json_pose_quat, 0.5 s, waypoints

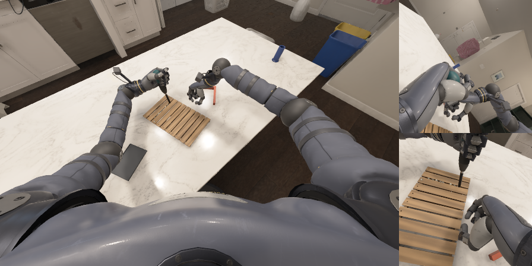R 564 12 66, -37 14 -92, 70 69 -18, 4, tips 18 33 107, 18 61 108, 7 44 74, -10 41 66, -21 39 60. L 612 116 196, -33 -92 20, -94 33 -3, 0, tips 36 -65 102, 20 -37 70, 6 -35 69, -9 -31 66, -22 -29 64. Base. Camera 113 -2 598, 47 -1 -88, -2 -100 0
{"right": {"position": [0.564, 0.012, 0.066], "rotation": [0.202, -0.391, -0.898, 0.010], "gripper": 0.004, "thumb": [0.018, 0.033, 0.107], "index": [0.018, 0.061, 0.108], "middle": [0.007, 0.044, 0.074], "ring": [-0.010, 0.041, 0.066], "little": [-0.021, 0.039, 0.060]}, "left": {"position": [0.612, 0.116, 0.196], "rotation": [0.625, 0.356, -0.522, 0.458], "gripper": 0.000, "thumb": [0.036, -0.065, 0.102], "index": [0.020, -0.037, 0.070], "middle": [0.006, -0.035, 0.069], "ring": [-0.009, -0.031, 0.066], "little": [-0.022, -0.029, 0.064]}, "base": [0.000, 0.000, 0.000]}

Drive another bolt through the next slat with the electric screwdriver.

{"right": {"position": [0.565, 0.013, 0.066], "rotation": [0.203, -0.391, -0.898, 0.010], "index": [0.019, 0.060, 0.108], "middle": [0.006, 0.044, 0.074]}, "left": {"position": [0.596, 0.094, 0.192], "rotation": [0.578, 0.375, -0.577, 0.439], "thumb": [0.033, -0.070, 0.099], "index": [0.021, -0.046, 0.055], "middle": [0.005, -0.046, 0.057], "ring": [-0.010, -0.040, 0.050], "little": [-0.022, -0.041, 0.046]}}
